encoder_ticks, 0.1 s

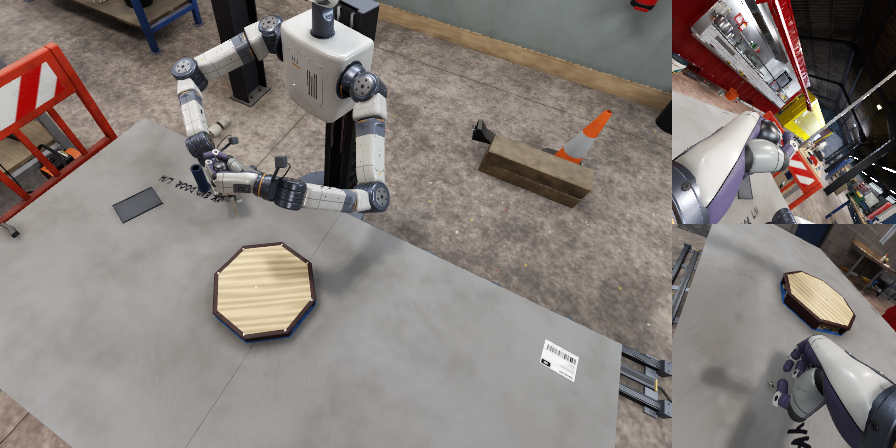R joints 71 27 -87 89 91 -50 -12, 513 25 39, -18 5 -98, 32 95 -1, 4, tips 18 33 106, 18 61 107, 6 44 74, -10 40 66, -22 39 59. L joints 45 38 -17 95 112 -44 41, 608 149 412, -10 -99 8, -99 9 -14, 0, tips 36 -63 103, 20 -36 70, 5 -34 70, -9 -31 65, -21 -29 64. Torso joints 627. Base. Camera 856 764 1048, -42 -34 -84, -68 73 5
2859,2357,1055,3065,3089,1482,1909,4,18,33,106,18,61,107,6,44,74,-10,40,66,-22,39,59,2557,2485,1851,3134,3320,1546,2518,0,36,-63,103,20,-36,70,5,-34,70,-9,-31,65,-21,-29,64,627,0,0,2048

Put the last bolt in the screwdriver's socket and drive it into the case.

2846,2326,1078,2999,3168,1422,1742,4,18,33,106,18,61,107,6,44,74,-10,40,66,-22,39,59,2560,2487,1850,3136,3318,1545,2520,0,34,-66,101,21,-44,57,6,-46,58,-11,-42,54,-22,-41,47,627,0,0,2048
